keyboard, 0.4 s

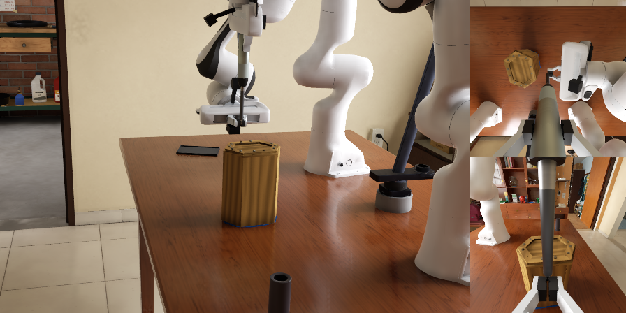R 27 393 1610, 25 12 -96, -97 0 -25, 2. L 30 183 1599, -1 100 0, -25 0 97, 31. Camera 626, 1 29 96, 100 -3 0

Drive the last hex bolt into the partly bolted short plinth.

R> f1 k1 z2 L> x10
